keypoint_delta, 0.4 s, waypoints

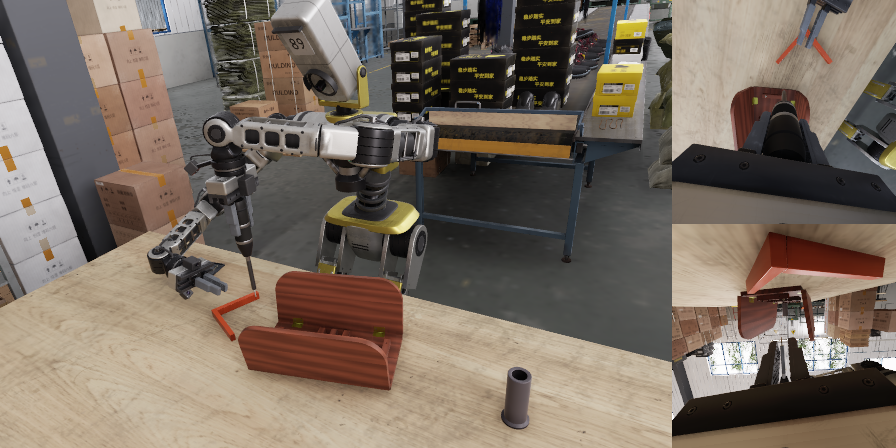R -349 604 947, 84 18 -51, 48 17 86, 13. L -241 404 874, 0 100 0, 41 1 91, 38. Base. Camera 1462, -4 43 90, 100 10 0

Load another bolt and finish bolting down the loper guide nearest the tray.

R462474572479583519458602520 L581531474481499469521499534 B500500500
